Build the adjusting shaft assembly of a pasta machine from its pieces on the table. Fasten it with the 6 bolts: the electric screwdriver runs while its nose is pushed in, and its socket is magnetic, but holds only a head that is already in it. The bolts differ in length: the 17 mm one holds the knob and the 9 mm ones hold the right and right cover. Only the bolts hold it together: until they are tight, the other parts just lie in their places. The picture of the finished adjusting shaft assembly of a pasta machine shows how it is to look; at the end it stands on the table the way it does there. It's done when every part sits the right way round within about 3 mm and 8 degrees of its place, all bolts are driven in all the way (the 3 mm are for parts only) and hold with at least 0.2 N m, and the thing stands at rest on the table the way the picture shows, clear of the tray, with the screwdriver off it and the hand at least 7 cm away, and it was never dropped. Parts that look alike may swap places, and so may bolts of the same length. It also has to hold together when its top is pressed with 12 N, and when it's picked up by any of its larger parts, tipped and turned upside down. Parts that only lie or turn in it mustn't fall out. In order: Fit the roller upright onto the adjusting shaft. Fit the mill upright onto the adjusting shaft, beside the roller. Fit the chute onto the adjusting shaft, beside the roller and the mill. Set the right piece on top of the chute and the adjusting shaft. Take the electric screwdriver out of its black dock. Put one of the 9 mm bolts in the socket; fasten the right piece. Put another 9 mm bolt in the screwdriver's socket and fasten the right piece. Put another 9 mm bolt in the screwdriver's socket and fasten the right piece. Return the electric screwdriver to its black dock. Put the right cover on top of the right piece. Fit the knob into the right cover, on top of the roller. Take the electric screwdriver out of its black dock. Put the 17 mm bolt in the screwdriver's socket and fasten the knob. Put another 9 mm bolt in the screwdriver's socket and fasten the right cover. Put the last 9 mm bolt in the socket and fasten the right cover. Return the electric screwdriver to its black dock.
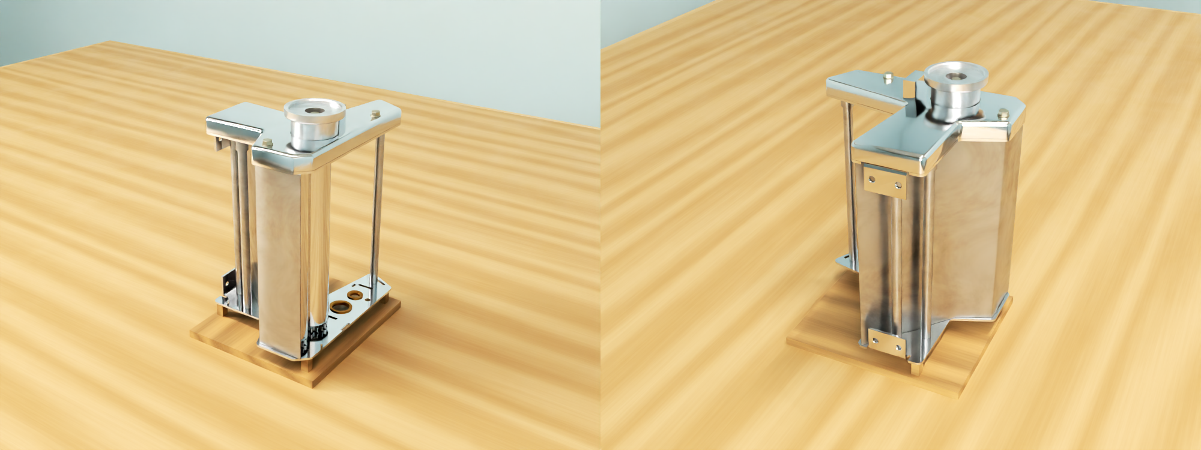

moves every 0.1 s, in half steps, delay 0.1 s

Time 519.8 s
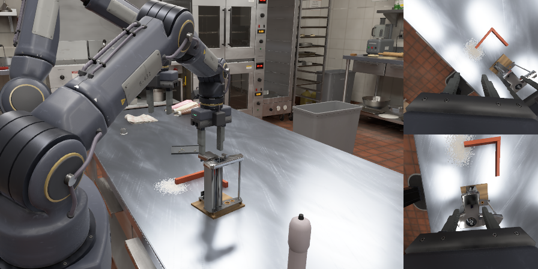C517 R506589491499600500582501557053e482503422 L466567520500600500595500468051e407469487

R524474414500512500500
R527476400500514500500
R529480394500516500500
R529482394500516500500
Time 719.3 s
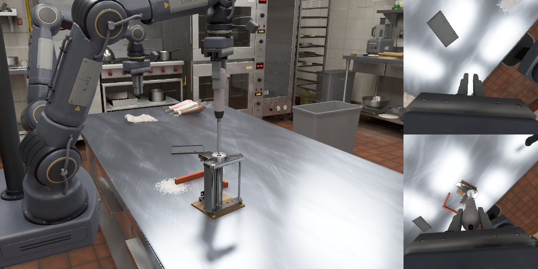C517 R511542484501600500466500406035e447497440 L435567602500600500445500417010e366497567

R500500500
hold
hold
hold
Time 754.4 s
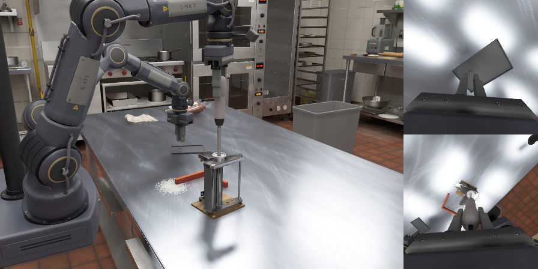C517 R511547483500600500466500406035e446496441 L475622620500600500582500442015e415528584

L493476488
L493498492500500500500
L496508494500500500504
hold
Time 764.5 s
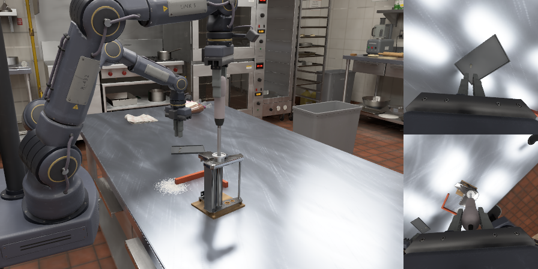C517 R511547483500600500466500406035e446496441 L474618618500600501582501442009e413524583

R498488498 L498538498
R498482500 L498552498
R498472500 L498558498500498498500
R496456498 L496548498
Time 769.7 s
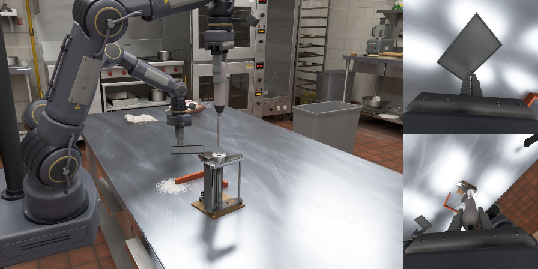C517 R511537483500600500466500406035e446497442 L476623605504599486565487425002e411526586

L508486447483532487500
L510488445483532485500
L511486449483532485500
L509486451483530485500
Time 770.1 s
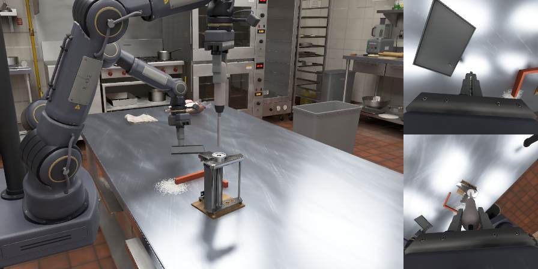C517 R511537483500600500466500406035e446497442 L478621596508596474547474416002e409526588

L509488451483530483500
L507488453485530483500
L509488453485530481500
L509488453485530479500
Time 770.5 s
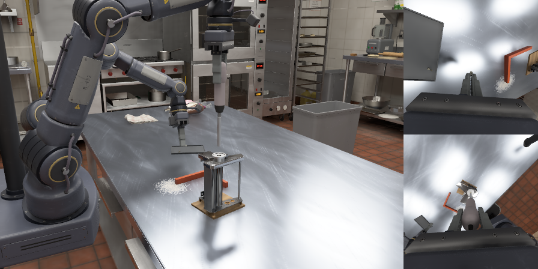C517 R511537483500600500466500406035e446497442 L480618585511591460521458412002e406528591

L509490455485528479500
L507488455487528479500
L507488455486528477500
L507486457486526475500
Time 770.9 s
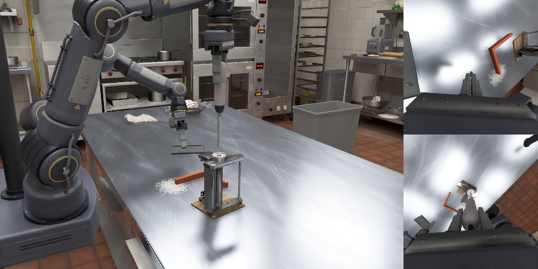C517 R511537483500600500466500406035e446497442 L482616577514585449499448414002e405530593

L507488457486526475500
L507488455486526475500
L507488455486524473500
L507486457486522473500
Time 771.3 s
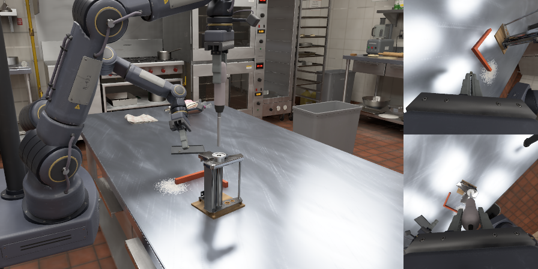C517 R511537483500600500466500406035e446497442 L484614568518576438473443422002e403534597

L507486455488524471500
L509486455488524471500
L509486455488522471500
L509486455488520469500
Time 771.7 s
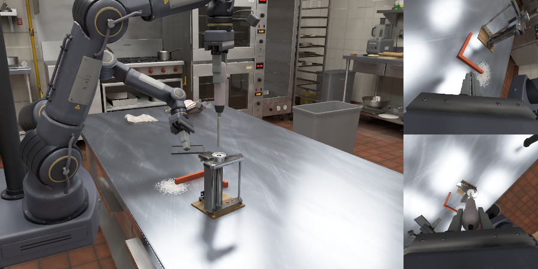C517 R511537483500600500466500406035e446497442 L486611558521565427447445436002e402540601

L509484455488518469500
R496498502 L507484453488518467500
R487502521 L509486455490518469500
R475506544 L509486453490516467500
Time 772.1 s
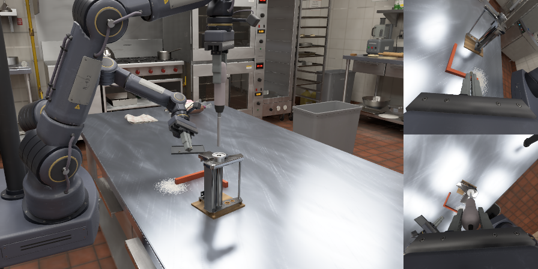C517 R511538484500600500466500406035e446496443 L488608548524553419428454449002e402547604

R463510569 L509484451490516467500
R457512581 L507482451490514467500
R454514589 L509482449490514465500
R456512587 L508484447490512465500
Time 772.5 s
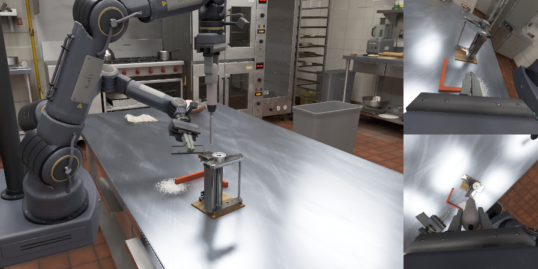C517 R505540496500600500466500406035e446496447 L490606540525543413415467459002e403553605

R457512581 L510482443490512465500
R461514575 L512482441490510465500
R466516562 L510482439490508467500
R473516546 L508484445492506470500
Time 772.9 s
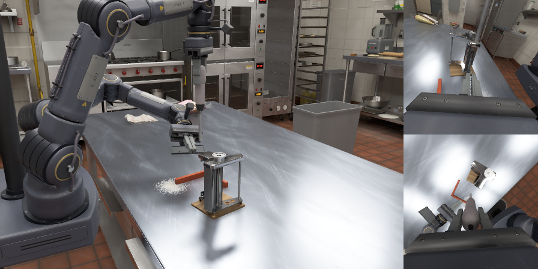C517 R497543514500600500466500406035e446497455 L492602528526529408406487469002e405562606

R482520527 L506488464495504480500
R491524513
R496518502 L500498498
hold
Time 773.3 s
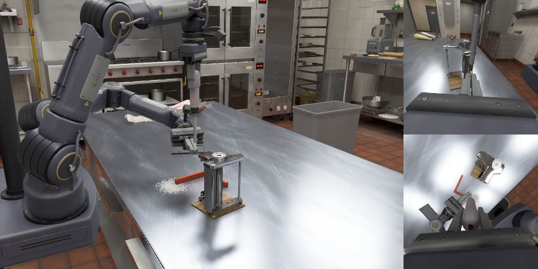C517 R493548521500600500467500406035e445498459 L493600521527521406404500472002e407569606

hold
R500496498
hold
hold
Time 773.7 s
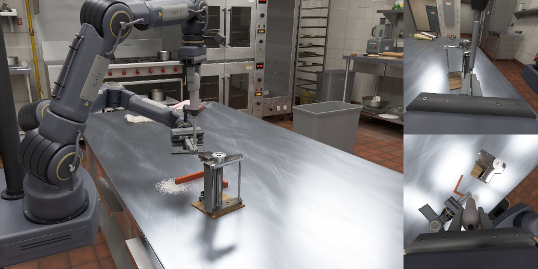C517 R493549521500600500467500406035e445498459 L493600521527521406404500472002e407569606

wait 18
R498498498
R502502498
R502506498
R502506498
hold
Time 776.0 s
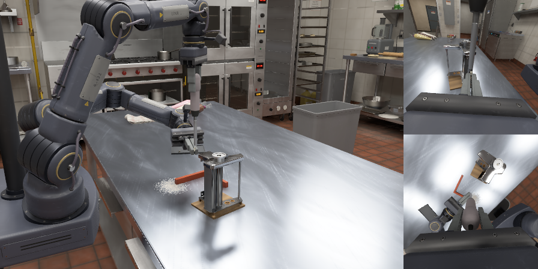C517 R494550521500600500467500406035e446498459 L493600521527521406404500472002e407568606

hold
hold
hold
R498498498
hold
hold
R498498498
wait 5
R500498498
hold
R498500498
